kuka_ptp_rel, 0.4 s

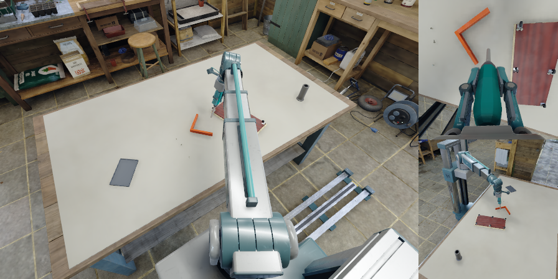R joints 33 91 117 117 13 -89 -47, 666 -333 194, 13 18 -98, 26 -95 -14, 28. Torso joints 680. Base. Camera 18 130 902, 51 -33 -79, -54 -84 0

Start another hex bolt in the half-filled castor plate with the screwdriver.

PTP_REL {A1 -6.69, A2 0.23, A3 -32.0, A4 -32.0, A5 -4.74, A6 -0.03, A7 6.77}
GRIP(0.0)
